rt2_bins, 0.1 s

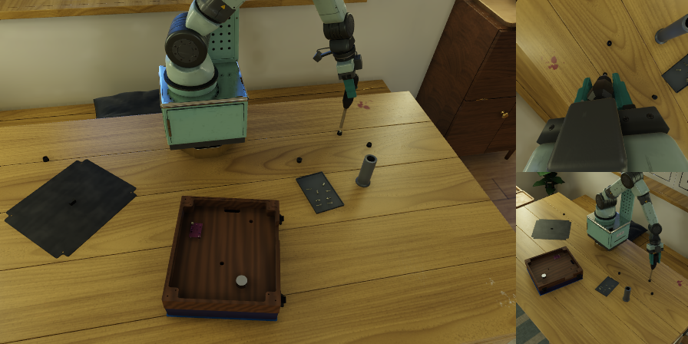R 46 483 196, 16 34 -93, 91 -42 0, 38. Camera 1063 -76 973, -66 17 -73, 20 98 5

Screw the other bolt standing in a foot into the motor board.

0 128 129 126 128 128 128 179
